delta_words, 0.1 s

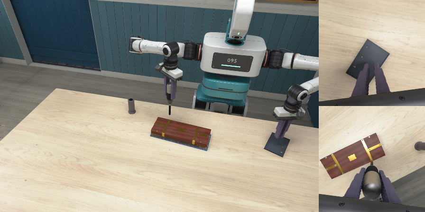R 59 714 993, 2 100 1, -61 0 80, 37. L 620 860 844, -2 100 -5, -100 -2 -8, 14. Base. Camera 938, 0 62 78, 100 0 0

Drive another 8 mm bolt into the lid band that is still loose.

R up 1 close 37 L right 25 down 19 away 2 tipaway 2 ccw 3 tipright 1 B500500500
